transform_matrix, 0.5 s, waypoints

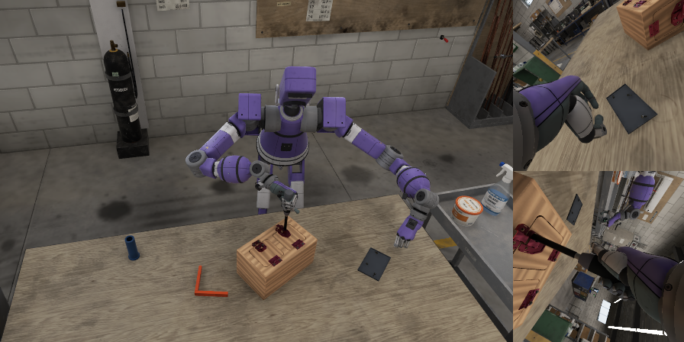R 561 -32 296, 95 5 -32, -7 100 -7, 0, tips 65 96 78, 21 30 72, 5 27 61, -12 24 56. L 555 443 131, -1 0 -100, -76 65 1, 7, tips 17 -31 107, 18 -63 107, 7 -43 74, -10 -40 66. Base. Camera 1593 -203 1386, -76 3 -64, 1 100 3
right matrix: -0.316 -0.071 0.946 0.561 -0.087 0.995 0.045 -0.032 -0.945 -0.068 -0.320 0.296; gripper: 0.000; thumb: 0.065 0.096 0.078; index: 0.021 0.030 0.072; middle: 0.005 0.027 0.061; ring: -0.012 0.024 0.056
left matrix: -0.646 -0.763 -0.005 0.555 -0.763 0.646 0.003 0.443 0.001 0.006 -1.000 0.131; gripper: 0.007; thumb: 0.017 -0.031 0.107; index: 0.018 -0.063 0.107; middle: 0.007 -0.043 0.074; ring: -0.010 -0.040 0.066
base: 0.000 0.000 0.000

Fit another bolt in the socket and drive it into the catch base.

right matrix: -0.307 -0.069 0.949 0.562 -0.089 0.995 0.043 -0.032 -0.948 -0.071 -0.312 0.293; thumb: 0.065 0.095 0.080; index: 0.021 0.030 0.067; middle: 0.005 0.031 0.059; ring: -0.011 0.027 0.051
left matrix: -0.646 -0.763 -0.006 0.555 -0.763 0.646 0.003 0.442 0.001 0.006 -1.000 0.131; index: 0.017 -0.063 0.107; middle: 0.007 -0.043 0.073
